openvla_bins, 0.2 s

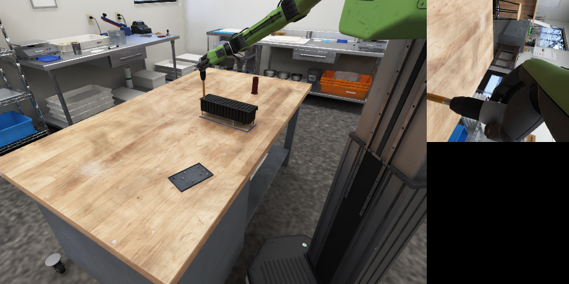R -54 -379 1182, -70 16 70, -57 46 -68, 27, tips 15 24 124, 25 67 126, 6 66 125, -10 43 56. Base. Camera 606, 0 -84 -54

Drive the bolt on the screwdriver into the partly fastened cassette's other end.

126 130 126 128 128 128 33 128 128 128 128 128 128 128 128 128 128 128 128 128 128 128
